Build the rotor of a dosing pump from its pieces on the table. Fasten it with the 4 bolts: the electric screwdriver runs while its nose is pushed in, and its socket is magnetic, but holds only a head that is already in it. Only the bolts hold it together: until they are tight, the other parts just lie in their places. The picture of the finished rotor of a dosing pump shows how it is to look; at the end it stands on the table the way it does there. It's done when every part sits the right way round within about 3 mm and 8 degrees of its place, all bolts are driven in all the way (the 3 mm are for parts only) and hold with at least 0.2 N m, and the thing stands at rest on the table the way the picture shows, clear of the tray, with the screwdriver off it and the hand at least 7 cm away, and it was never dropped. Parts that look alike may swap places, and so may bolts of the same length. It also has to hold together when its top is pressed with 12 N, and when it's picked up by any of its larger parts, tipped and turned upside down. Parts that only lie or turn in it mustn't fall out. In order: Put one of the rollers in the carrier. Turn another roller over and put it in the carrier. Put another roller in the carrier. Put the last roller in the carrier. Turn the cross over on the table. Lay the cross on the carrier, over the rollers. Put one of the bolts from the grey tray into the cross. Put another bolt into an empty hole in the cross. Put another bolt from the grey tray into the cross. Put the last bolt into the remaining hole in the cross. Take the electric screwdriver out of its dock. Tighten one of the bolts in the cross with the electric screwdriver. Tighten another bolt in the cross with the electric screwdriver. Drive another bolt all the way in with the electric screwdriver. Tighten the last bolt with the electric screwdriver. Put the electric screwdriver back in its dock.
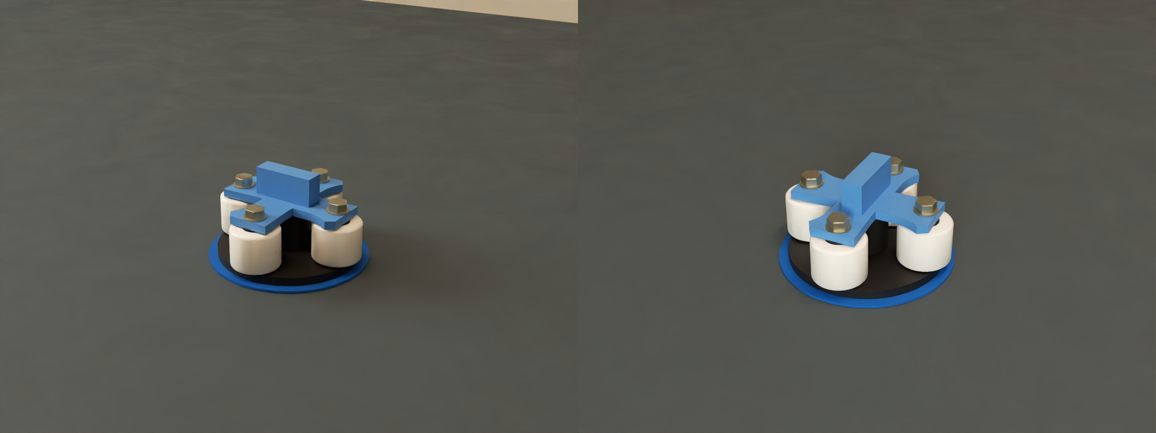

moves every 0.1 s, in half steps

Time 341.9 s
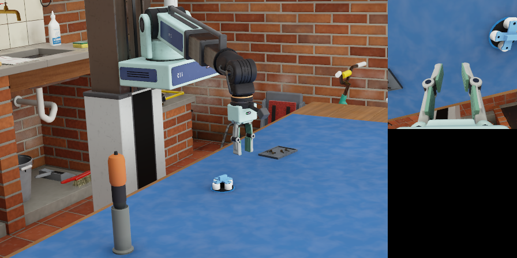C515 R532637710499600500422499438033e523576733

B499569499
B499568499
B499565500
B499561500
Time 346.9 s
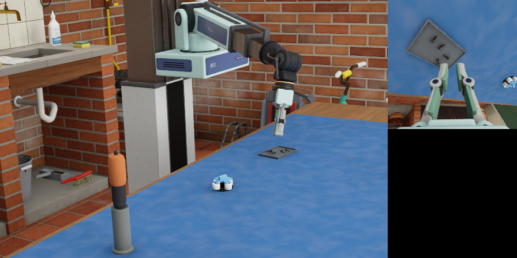C515 R563639755482594472515474405015e561580793

R506504505488416527500
R506504505488416527500
R506504503488416525500
R508504505488418525500
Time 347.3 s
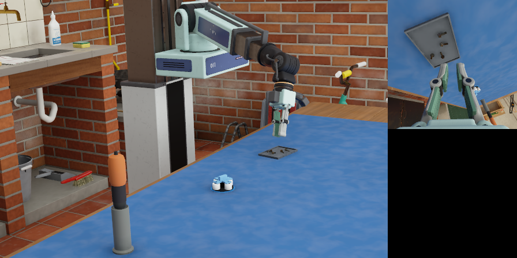C515 R564640756486589457562474426015e560583802

R508502505488418525500
R508504505488418525500
R508504505488418525500
R508504505488416525500
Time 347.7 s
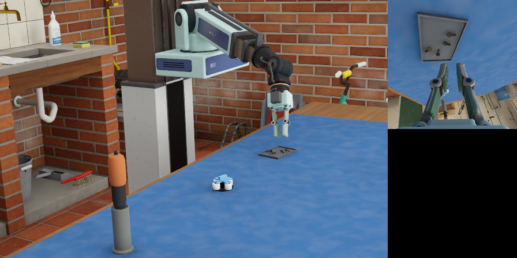C515 R566640757497584446592481465015e555585808

R508504505488418525500
R506504505488418525500
R506508505488426523500
R506518505490440517500
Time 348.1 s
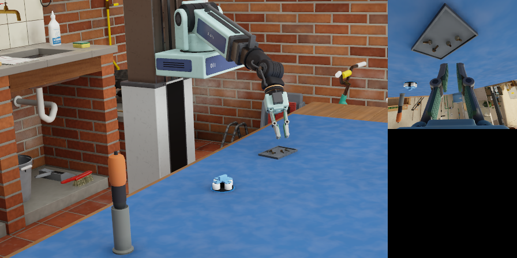C515 R567641758512581442599494512015e549587812

R504522504493458511500
R502518502
hold
hold
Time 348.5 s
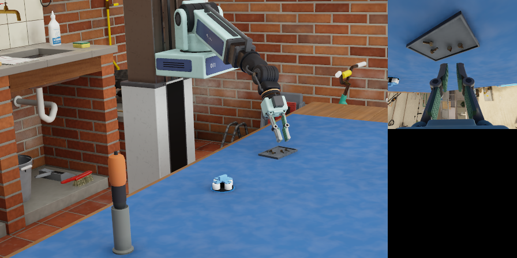C515 R567644759518579442595500530015e546590812

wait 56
R498504500
R496522500500502502500
R492542499500504502500
R492550499
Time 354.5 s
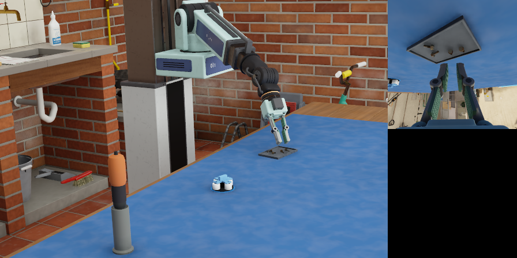C515 R567647759517580442596500529015e546592812

R494542497
R496526500
hold
hold
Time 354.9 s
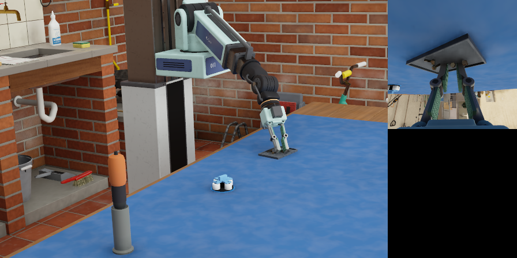C515 R566653758517580442596501528015e546597812

R500500500
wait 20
R500500500500500500485
hold
hold
